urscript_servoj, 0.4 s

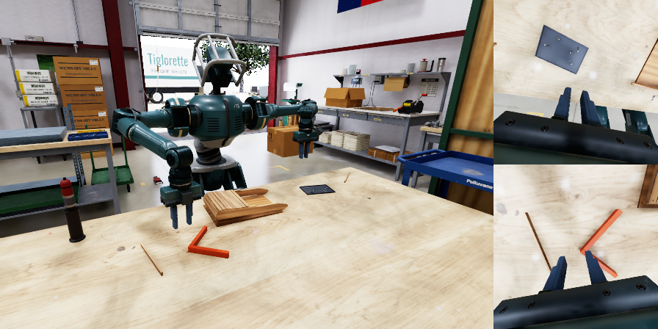R joints 97 47 -112 75 -82 77 18, 545 -337 99, 0 -4 -100, -16 99 -4, 34. L joints 118 84 -113 131 -85 91 42, 320 328 172, 0 -1 -100, -7 -100 1, 18. Torso joints 341. Base. Camera 1267 -503 512, -84 46 -30, 48 88 1
servoj([1.6995, 0.8129, -1.9487, 1.3109, -1.4376, 1.3393, 0.3097]) # right
rq_move(175) # right
servoj([2.0513, 1.4583, -1.9804, 2.2860, -1.4842, 1.5883, 0.7416]) # left
rq_move(212) # left
set_torso([0.341])
set_base([0.000, 0.000, 0.0000])

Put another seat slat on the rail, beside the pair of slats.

servoj([1.5892, 0.7917, -1.9314, 1.1437, -1.4095, 1.2644, 0.1470]) # right
